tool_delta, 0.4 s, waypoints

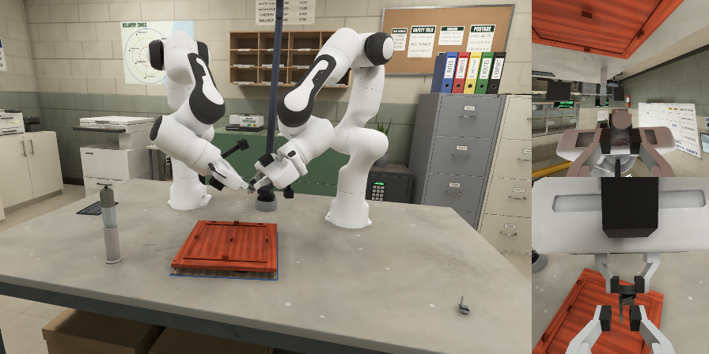R -62 247 865, 77 58 28, 31 4 -95, 19. L -22 249 870, -79 56 -26, 31 0 -95, 19. Camera 494, 1 25 97, 100 -3 0

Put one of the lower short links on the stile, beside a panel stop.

R500500501500500500481 L500499499500500500481
